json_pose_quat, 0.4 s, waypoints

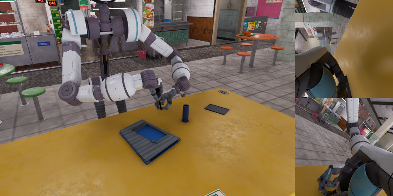R 482 191 932, -17 29 -94, -67 66 33, 23, tips 22 30 152, 33 72 154, 7 74 154. L 457 229 808, 59 -59 -55, 71 71 0, 0, tips 25 -51 133, 28 -66 135, 9 -55 81. Base. Camera 1529 -368 1458, -83 38 -42, 43 90 -3
{"right": {"position": [0.482, 0.191, 0.932], "rotation": [0.026, 0.374, -0.911, -0.171], "gripper": 0.023, "thumb": [0.022, 0.030, 0.152], "index": [0.033, 0.072, 0.154], "middle": [0.007, 0.074, 0.154]}, "left": {"position": [0.457, 0.229, 0.808], "rotation": [0.440, 0.337, 0.812, -0.182], "gripper": 0.000, "thumb": [0.025, -0.051, 0.133], "index": [0.028, -0.066, 0.135], "middle": [0.009, -0.055, 0.081]}, "base": [0.000, 0.000, 0.000]}

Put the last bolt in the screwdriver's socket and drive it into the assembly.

{"right": {"position": [0.482, 0.192, 0.933], "rotation": [0.025, 0.374, -0.911, -0.170], "gripper": 0.008, "thumb": [0.024, 0.062, 0.143], "index": [0.031, 0.057, 0.148], "middle": [0.007, 0.055, 0.144]}, "left": {"position": [0.457, 0.229, 0.809], "thumb": [0.025, -0.053, 0.132], "index": [0.029, -0.063, 0.133]}}
